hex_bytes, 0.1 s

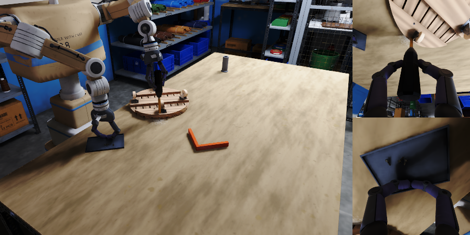R -291 604 841, 0 100 0, -99 0 14, 1, tips 0 -10 130, 0 8 130. L -79 434 1010, 17 96 -22, 71 4 71, 26, tips 0 20 144, 0 -22 146. Base. Camera 606, 0 51 86, 100 0 0

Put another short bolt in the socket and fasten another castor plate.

800800800800800800FFF800800800800800800800800800800800800E96800800800800800800800800800
